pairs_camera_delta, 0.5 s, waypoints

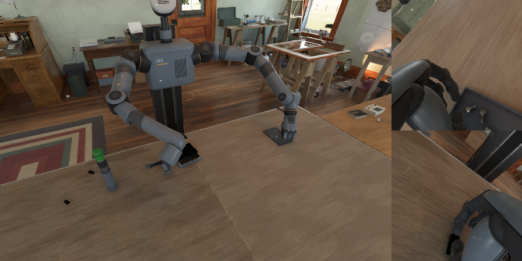R -138 192 934, 2 80 61, -23 -59 78, 0, tips 16 34 107, 25 55 109, 6 45 64, -14 42 57. L 495 47 1084, 1 80 60, 12 -60 79, 5, tips 17 -31 108, 25 -61 109, 6 -44 75, -13 -40 67. Base. Camera 722, -2 -80 -60

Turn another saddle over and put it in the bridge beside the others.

R: position x=+0 y=-16 z=-13 rotation rx=+0.0 ry=+0.1 rz=+0.0 thumb thumb_x=+2 thumb_y=+7 thumb_z=-3 index index_x=+0 index_y=-7 index_z=-4 middle middle_x=+0 middle_y=+0 middle_z=+0 ring ring_x=+0 ring_y=+1 ring_z=-1 | L: position x=+0 y=+0 z=+0 grip=-1 thumb thumb_x=+0 thumb_y=+0 thumb_z=+0 index index_x=+0 index_y=+0 index_z=+0 middle middle_x=+0 middle_y=+0 middle_z=+0 ring ring_x=+0 ring_y=+0 ring_z=+0 | base forward=+0 left=+0 turn_left=+0.0
